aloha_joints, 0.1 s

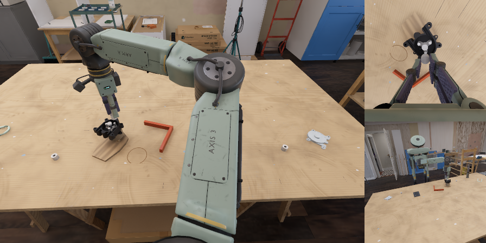R joints 21 110 -89 85 -71 93 -54, 740 222 142, 0 0 -100, 88 48 0, 19. Torso joints 578. Base. Camera 239 -3 553, 73 -3 -68, -4 -100 0
[0.362, 1.912, -1.550, 1.475, -1.237, 1.627, -0.943, 0.16, 0.578, 0.000, 0.000, 0.000]

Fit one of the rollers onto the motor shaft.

[0.361, 1.899, -1.552, 1.475, -1.239, 1.619, -0.954, 0.08, 0.578, 0.000, 0.000, 0.000]
